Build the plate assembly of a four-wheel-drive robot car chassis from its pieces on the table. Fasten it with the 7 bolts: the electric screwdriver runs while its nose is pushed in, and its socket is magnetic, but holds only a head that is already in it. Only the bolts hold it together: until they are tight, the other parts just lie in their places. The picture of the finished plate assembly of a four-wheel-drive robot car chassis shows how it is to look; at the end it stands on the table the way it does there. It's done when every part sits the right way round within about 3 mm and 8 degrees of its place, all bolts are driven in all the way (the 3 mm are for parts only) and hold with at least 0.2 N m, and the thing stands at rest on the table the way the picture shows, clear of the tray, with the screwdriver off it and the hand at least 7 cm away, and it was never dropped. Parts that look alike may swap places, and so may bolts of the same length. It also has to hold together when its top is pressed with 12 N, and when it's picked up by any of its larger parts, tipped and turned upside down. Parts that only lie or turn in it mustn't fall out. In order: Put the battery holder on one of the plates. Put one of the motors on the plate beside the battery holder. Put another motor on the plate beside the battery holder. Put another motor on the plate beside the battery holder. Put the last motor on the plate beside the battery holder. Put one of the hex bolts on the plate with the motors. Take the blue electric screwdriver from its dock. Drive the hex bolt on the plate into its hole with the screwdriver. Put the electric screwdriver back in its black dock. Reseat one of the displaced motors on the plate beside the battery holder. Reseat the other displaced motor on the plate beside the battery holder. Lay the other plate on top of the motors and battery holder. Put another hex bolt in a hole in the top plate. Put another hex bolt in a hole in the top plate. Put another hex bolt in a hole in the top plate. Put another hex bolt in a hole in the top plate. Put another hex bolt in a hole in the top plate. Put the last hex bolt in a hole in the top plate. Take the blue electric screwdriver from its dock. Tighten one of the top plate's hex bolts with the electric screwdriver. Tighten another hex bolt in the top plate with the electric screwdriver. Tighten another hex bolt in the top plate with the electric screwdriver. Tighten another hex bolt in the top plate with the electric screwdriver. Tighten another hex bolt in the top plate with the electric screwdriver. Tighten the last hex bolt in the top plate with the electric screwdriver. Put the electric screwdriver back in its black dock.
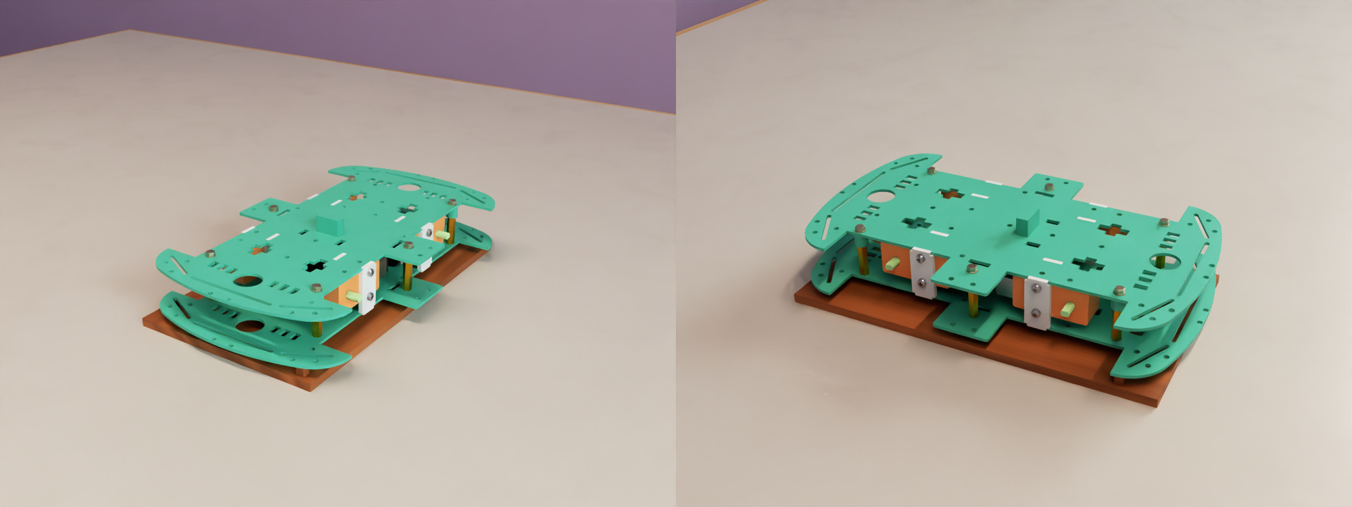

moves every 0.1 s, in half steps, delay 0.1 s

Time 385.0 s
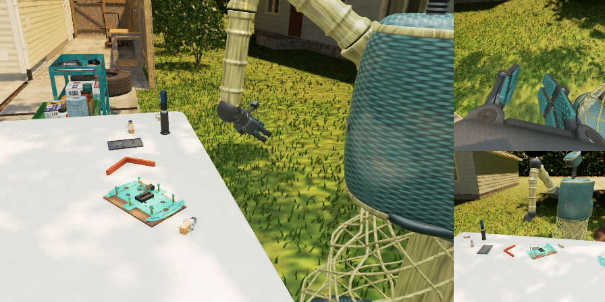C524 R535620570558558557543538418046e524467537

R476492440501522531500
R476494440500524530500
R475494442501524528500
R472496442500526527500
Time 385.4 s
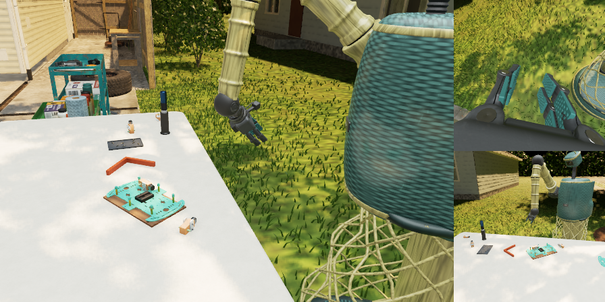C524 R530619557552570549520546414046e528461533

R472498442498526528500e518478492
R473498443497526527500
R473498446498526526500
R473500446497526524500
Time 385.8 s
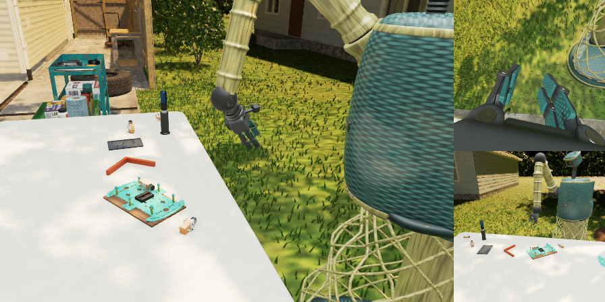C524 R523618545545580540493548412046e532457529

R472500445497528524500
R472498445497530524500e515486495
R475498445495530523500
R475500445494530522500
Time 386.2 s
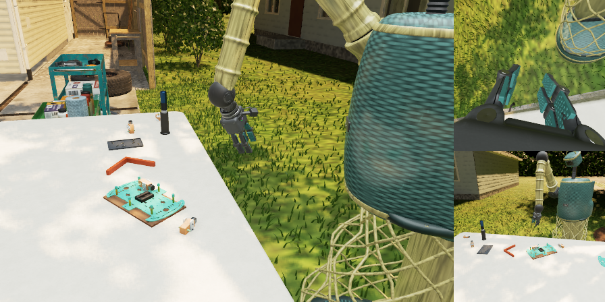C524 R517618533538588530467543416046e535454526

R473500443494530522500
R473502440492530520500
R475506439492532520500
R473506440491534519500
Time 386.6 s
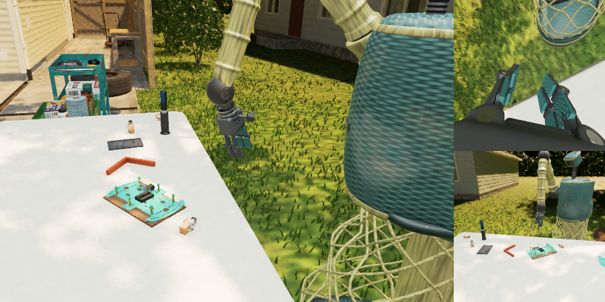C524 R512619520529594519443533425046e536452522

R472504442491534516500
R472502442491534516500e501498501
R473502443491532516500
R473500443489532515500
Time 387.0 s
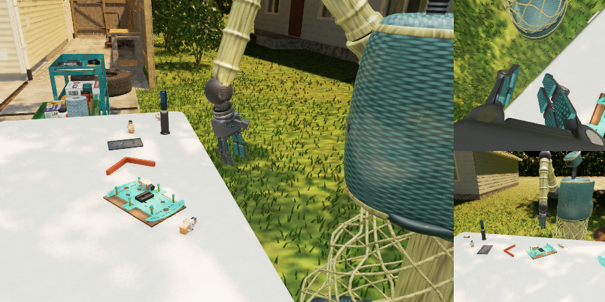C524 R505619508520598507422521440046e537452520

R475500445488532513500
R473500443486534512500
R471502443486534512500
R469502442485534511500
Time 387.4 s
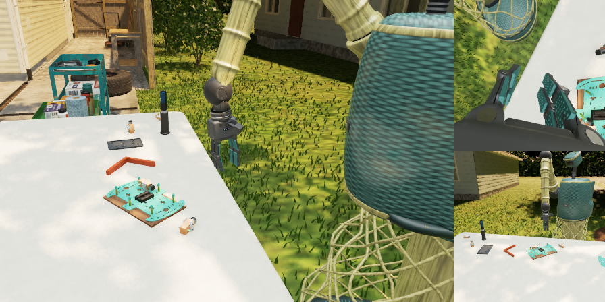C524 R500619495511599495409508460046e536452519

R470502438485534511500
R473504438483532509500
R475506439483532506500
R475506442482534505500
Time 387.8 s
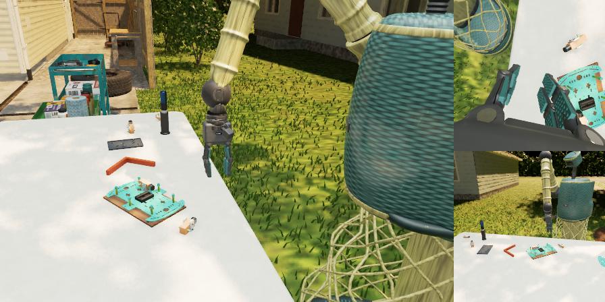C524 R493620482501599483401499484046e534454520

R475506442482532505500
R475506442482532505500
R471506443482532505500
R471508443480532504500
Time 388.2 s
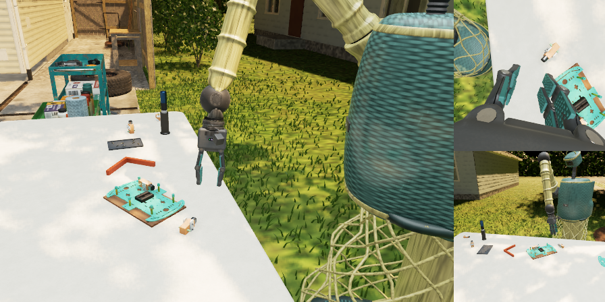C524 R487621470492596472401495509046e530459523

R472510445477532501500
R475512445477530501500
R476516449479528502500
R480522457483524501500
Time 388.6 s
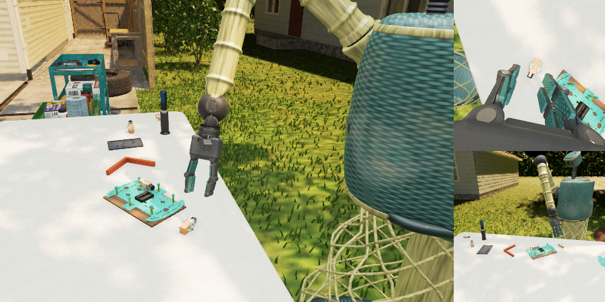C524 R481624458484590460405497532046e523467530

R486530468486518501500
R492530482492510500500
R498524493
R500514497
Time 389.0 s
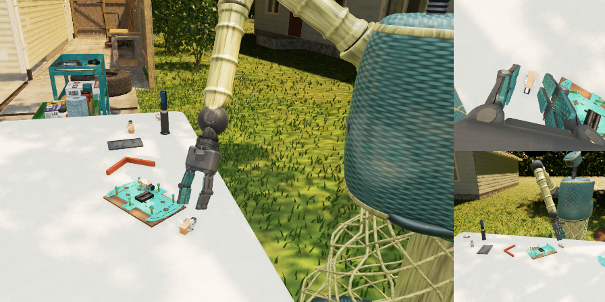C524 R478629452479587456410500543046e517476534

hold
hold
hold
hold
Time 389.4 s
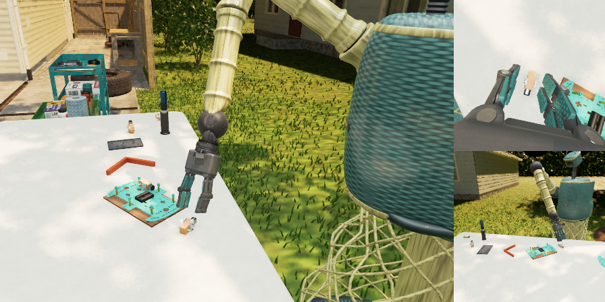C524 R478631452479587455410500543046e516477534

hold
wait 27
R500504500500502500500
R497510500
R494522500500502500500
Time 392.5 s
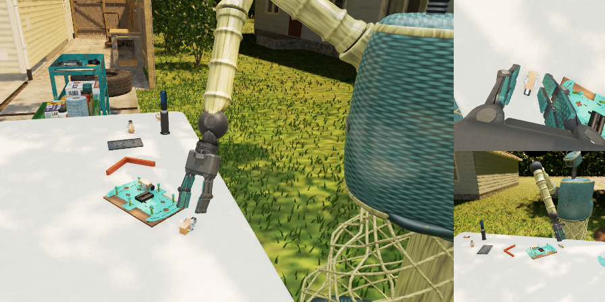C524 R478632452478587455410500544046e516478534

R494532500
R494538500500504500500
R494536500
R496526499499502501500e485526502
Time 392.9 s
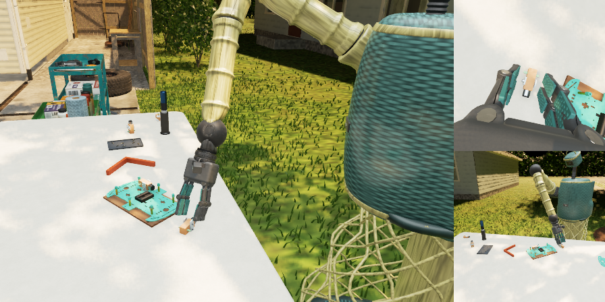C524 R477639452478587456411500545046e512485534

R497516500499502501500
R497510500
hold
hold
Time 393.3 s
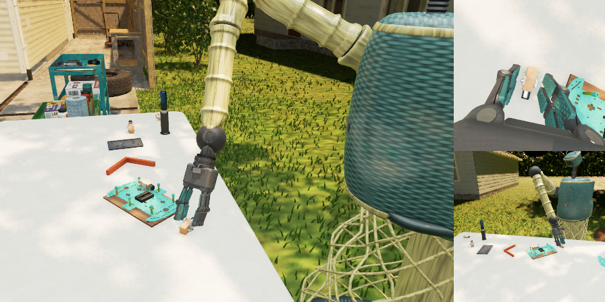C524 R476642452477586456411500546046e510488534

R500500500
hold
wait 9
R501500501500500500468
hold
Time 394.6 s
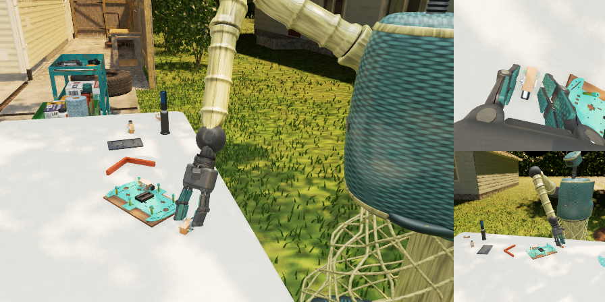C524 R476642452477586456411500546046e510488534

hold
R500500500
hold
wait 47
R500494500
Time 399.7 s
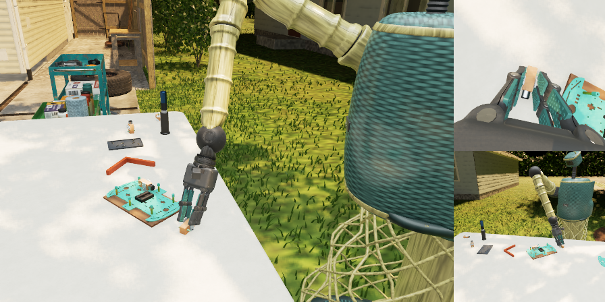C524 R476642452477586456411500546024e510488535

R500488500
R500472500
R503454500
R503426500
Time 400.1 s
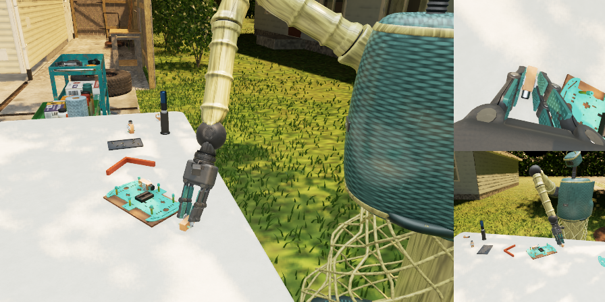C524 R476636452477586456411500546024e513482535

R500406500
R498402509
R492408517
R486414530500500497500
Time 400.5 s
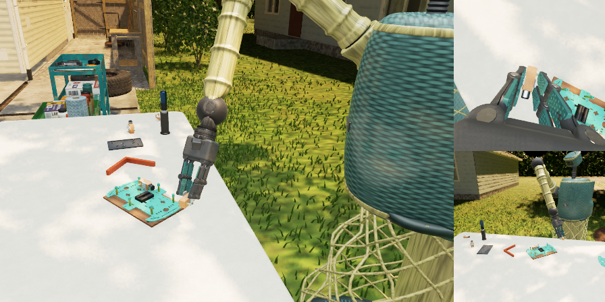C524 R476616454476586456411499546024e525465534

R479420541
R477422549
R477422555
R477420555e557456536
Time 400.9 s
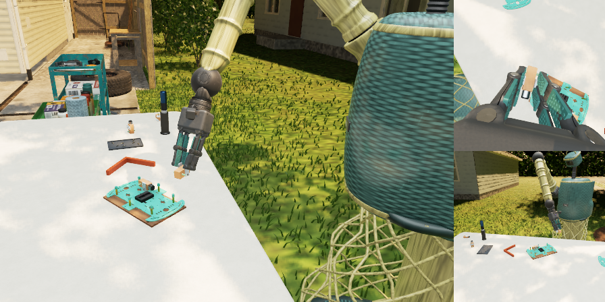C524 R471599464477587455411501546024e538453540

R476420553
R473420554
R474420552
R477428549
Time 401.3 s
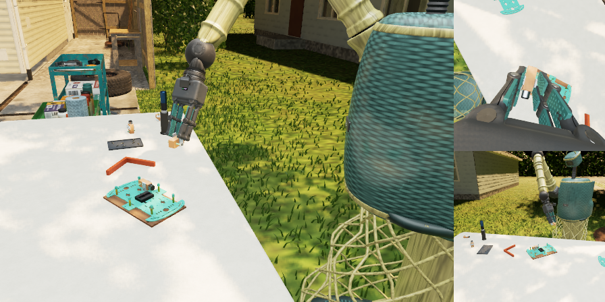C524 R466581476477587455411501546024e550444546

R481438542
R486458533
R490474520
R495488509
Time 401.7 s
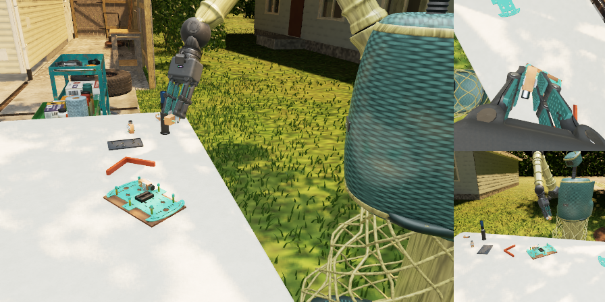C524 R463572484477587455411501546024e556441549

hold
hold
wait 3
R501500501 B500500498
R502500510 B500500491
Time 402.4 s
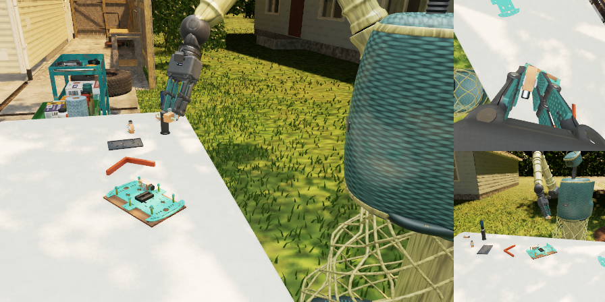C524 R463571484477587456411501546024e557440549

R504498522499504501500 B500500482
R506498538499506501500 B500500472
R509498546500508500500 B500500463
R512498546500508500500 B500500455
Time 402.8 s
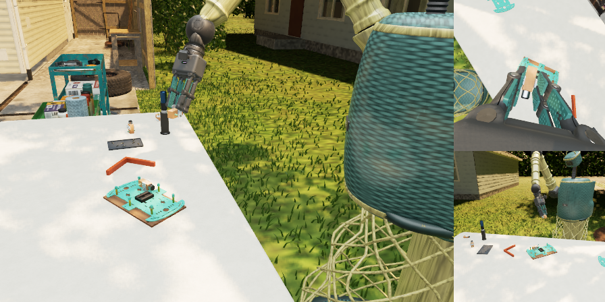C524 R466571500473586458416500554024e567440558

R513500542500508500500 B500500448
R515500540500508500500 B500500441
R516498539501508499500 B500500434
R517498535501506499500 B500500429
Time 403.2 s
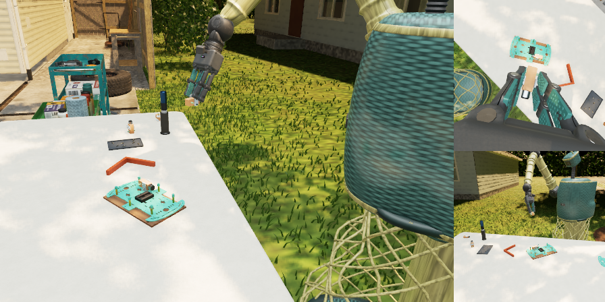C524 R478571536464586465430501572024e590439571

R517498526500506500500 B500500425
R515500522 B500500422
R514500518501504501500 B500500418
R512498514 B500500417
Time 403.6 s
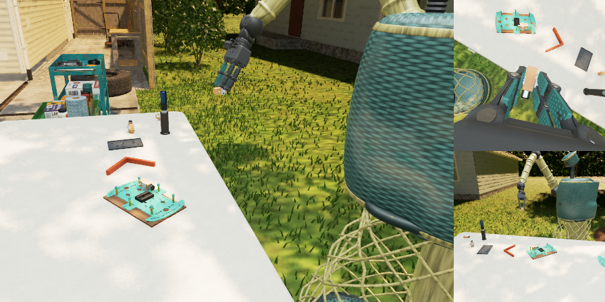C524 R504571574456586475451501587024e620438579

R507498507501502499500 B500500417
B500500418
R497500497 B500500421
R494500495 B500500423
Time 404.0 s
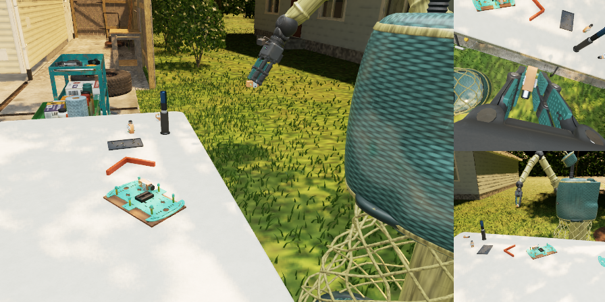C524 R537571603452587488476500597024e649438578

R491498492500498500500 B500500427
R485498489 B500500432
R478500488500496500500 B500500438
R471500487500494500500e490508508 B500500445
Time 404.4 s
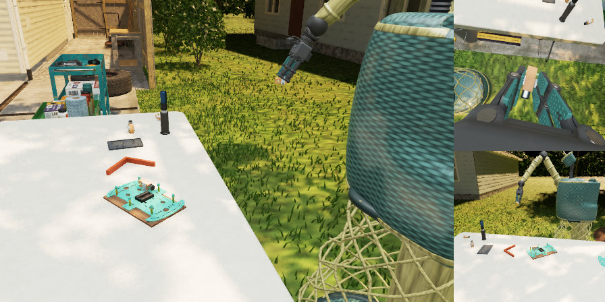C524 R567571618450587497496501600024e671438572

R467498486500494500500 B500500453
R464500486501494501500 B500500461
R460500485501494501500 B500500469
R457500485500492500500 B500500478
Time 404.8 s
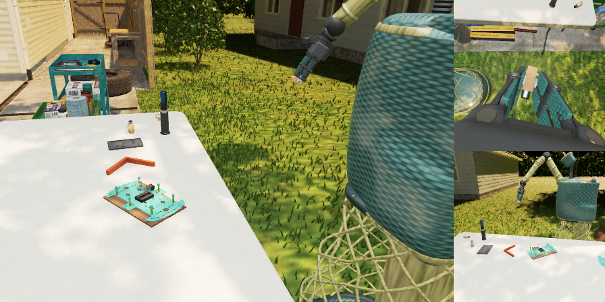C524 R581571623450587502504500600024e680439568

R454500485500492500500 B500500487
R453500487500492500500 B502500496
R457500485500492500500 B508500500
R466500490500494500500 B519500501
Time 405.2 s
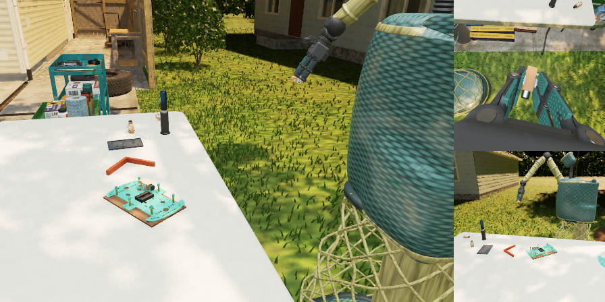C524 R577571623450587501502500600024e675440569

R479502497 B531500501
B541500501
R497502503 B549500501
B556500501
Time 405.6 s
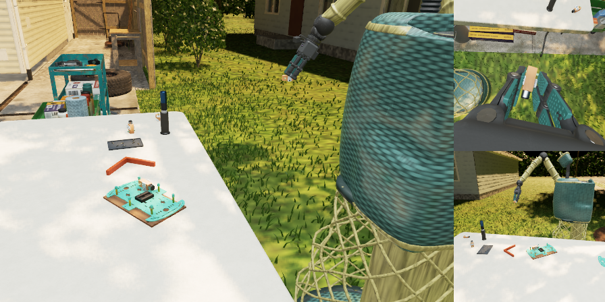C524 R569571635450587500500500600024e669440585

R499498499500498500500 B562500501
R499502501 B565500500
R500502503 B566500500
B563500501
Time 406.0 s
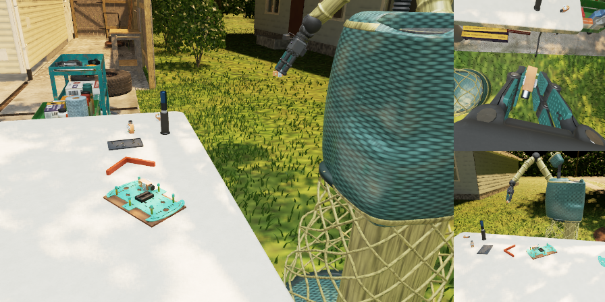C524 R561571661450587499499500600024e661441612

B559500501
B553500500
B545500500
B535500500
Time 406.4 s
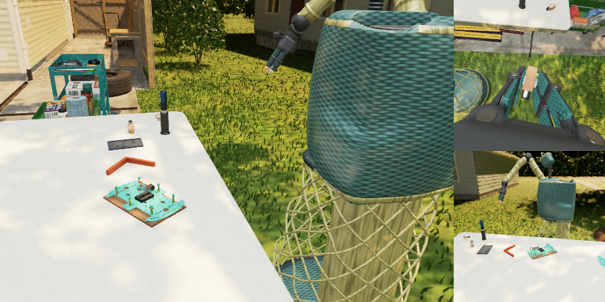C524 R554571684450587499498500600024e654441633

B524500500
B511500500
R500496494 B503500503
R494496492 B500500508
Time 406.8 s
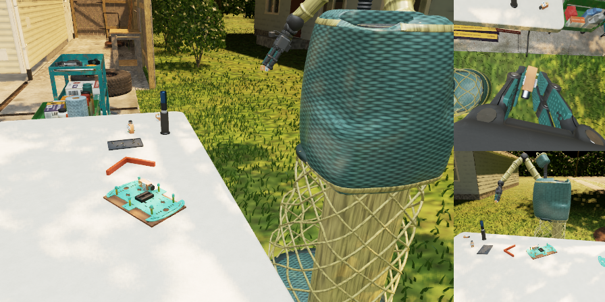C524 R551571692450587499498500600024e652441640

R483500492500498500500 B499500514
R473502491500496500500 B499500521
R468500487500494500500 B500500528
R467498483500494500500 B500500534
